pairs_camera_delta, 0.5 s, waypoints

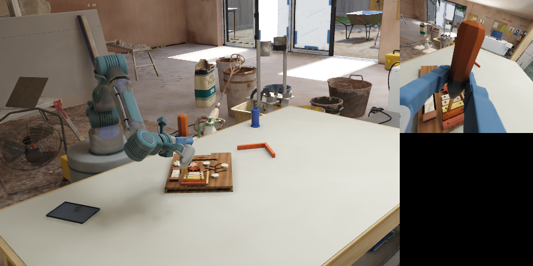R -40 28 1499, 56 -4 83, 82 15 -55, 33. Base. Camera 713, -5 -94 -34

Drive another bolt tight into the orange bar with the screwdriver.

position x=-2 y=+3 z=-2 rotation rx=-0.3 ry=-0.5 rz=+0.3 grip=-14 | base forward=+0 left=+0 turn_left=+0.0
